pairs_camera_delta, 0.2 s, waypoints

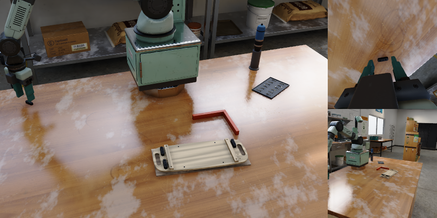R -545 -53 1313, 0 81 59, -87 -29 39, 51. Camera 1541, 0 -81 -59

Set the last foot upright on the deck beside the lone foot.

position x=+0 y=+6 z=+4
